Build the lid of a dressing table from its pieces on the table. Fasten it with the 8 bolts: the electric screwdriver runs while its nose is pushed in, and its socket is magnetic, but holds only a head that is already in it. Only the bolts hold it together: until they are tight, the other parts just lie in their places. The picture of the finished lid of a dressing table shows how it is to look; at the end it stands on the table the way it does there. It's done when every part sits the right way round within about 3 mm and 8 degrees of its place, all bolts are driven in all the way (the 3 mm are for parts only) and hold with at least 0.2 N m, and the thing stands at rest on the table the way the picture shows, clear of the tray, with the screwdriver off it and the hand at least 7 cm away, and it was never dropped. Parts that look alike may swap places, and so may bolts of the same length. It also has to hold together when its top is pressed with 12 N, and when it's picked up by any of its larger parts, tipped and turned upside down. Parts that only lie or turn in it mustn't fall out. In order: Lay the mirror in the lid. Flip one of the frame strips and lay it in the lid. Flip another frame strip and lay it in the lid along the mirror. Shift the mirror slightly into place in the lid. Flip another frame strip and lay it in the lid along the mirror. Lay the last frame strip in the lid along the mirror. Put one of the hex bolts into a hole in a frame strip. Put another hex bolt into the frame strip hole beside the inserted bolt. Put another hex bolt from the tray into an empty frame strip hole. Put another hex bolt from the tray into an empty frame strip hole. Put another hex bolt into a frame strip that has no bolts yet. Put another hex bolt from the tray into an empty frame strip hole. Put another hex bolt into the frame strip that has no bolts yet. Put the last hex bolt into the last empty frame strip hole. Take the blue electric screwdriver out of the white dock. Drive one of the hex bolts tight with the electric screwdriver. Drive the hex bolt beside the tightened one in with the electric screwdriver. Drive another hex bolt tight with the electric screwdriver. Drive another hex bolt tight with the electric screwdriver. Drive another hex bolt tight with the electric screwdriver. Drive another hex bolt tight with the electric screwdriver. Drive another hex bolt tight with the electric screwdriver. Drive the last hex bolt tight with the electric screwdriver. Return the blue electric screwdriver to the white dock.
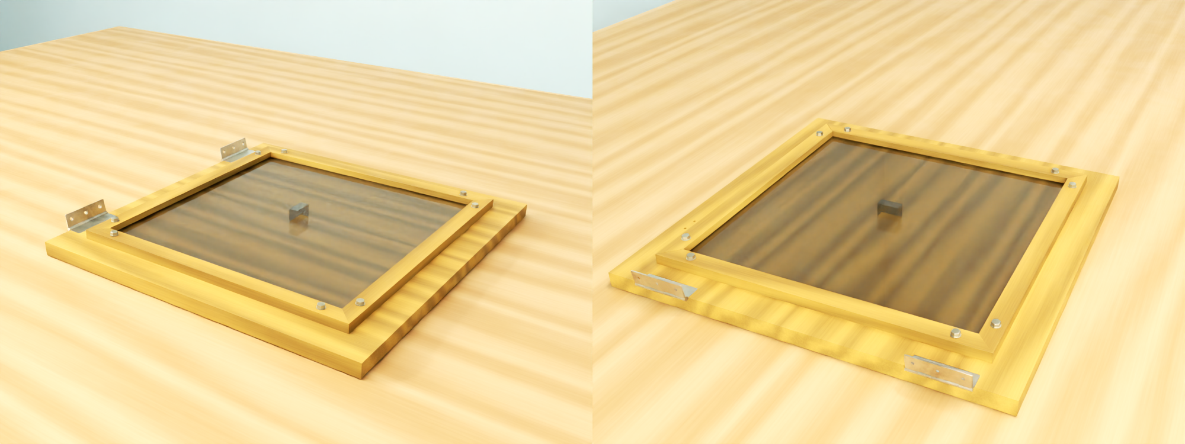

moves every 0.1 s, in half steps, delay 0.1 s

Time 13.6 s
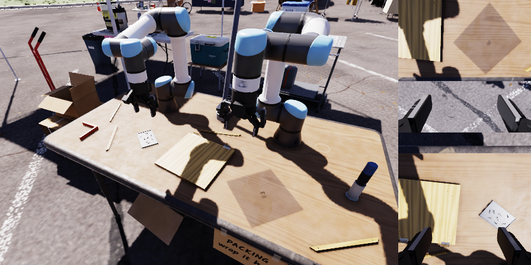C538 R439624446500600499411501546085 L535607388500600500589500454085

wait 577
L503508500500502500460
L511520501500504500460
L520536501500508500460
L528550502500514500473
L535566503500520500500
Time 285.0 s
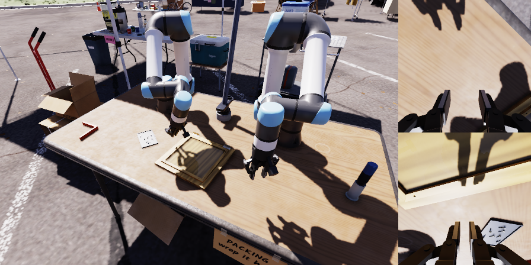C538 R461675476472589536422500438013 L556661387500600500402500480040

R424500520526520520500
R422500521527520518500
R422502521529518517500
R417502521529518517500
R412502522527518516500
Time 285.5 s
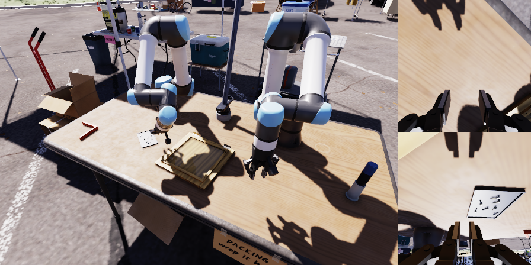C538 R441675481468572561412500453013 L556661387500600500402500480040

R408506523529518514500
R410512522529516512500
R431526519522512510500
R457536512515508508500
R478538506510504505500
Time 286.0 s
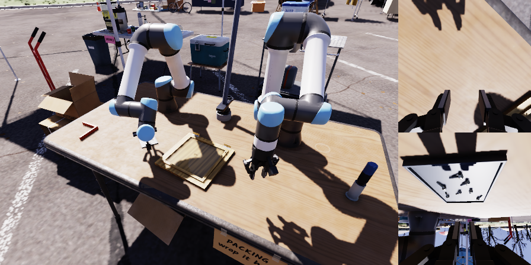C538 R419679487472553580406500466013 L556661387500600500402500480040

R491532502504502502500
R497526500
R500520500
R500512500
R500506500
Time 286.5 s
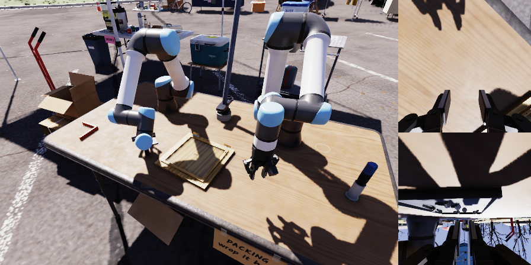C538 R417686488472550582405500468013 L556661387500600500402500480040

hold
hold
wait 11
R500504500
R500508500
R501512501
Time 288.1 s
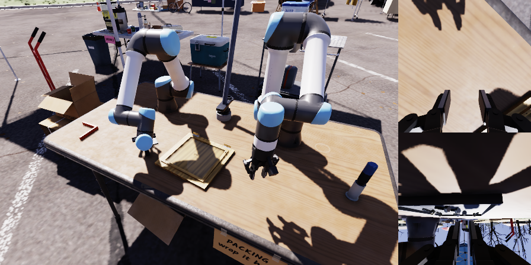C538 R417687488472550582405500468013 L556661387500600500402500480040

R500512500500502500500
R500510500
R500506500500500500500
R500506500
hold
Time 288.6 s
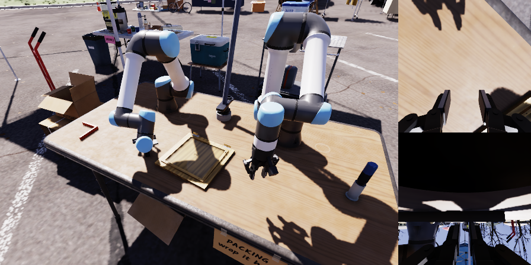C538 R417690488473550582405500469013 L556661387500600500402500480040

R499504501
R500504500500500500494
R500504500
hold
hold
